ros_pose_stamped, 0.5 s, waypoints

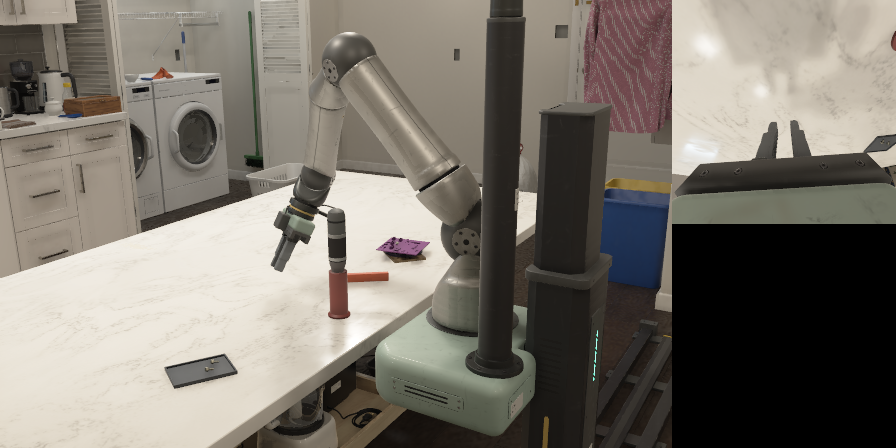R 537 -47 74, 26 38 -89, -83 56 0, 18. Base. Camera -466 1115 604, 56 -78 -28, -82 -58 -3
pose: {position: {x: 0.5370, y: -0.0468, z: 0.0737}, orientation: {x: -0.453, y: 0.859, z: 0.111, w: 0.212}}
gripper: {position: 0.0178}
base: {forward: 0.0000, left: 0.0000, turn_left: 0.000}

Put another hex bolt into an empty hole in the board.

pose: {position: {x: 0.4905, y: 0.1192, z: 0.0755}, orientation: {x: -0.511, y: 0.854, z: 0.050, w: 0.085}}
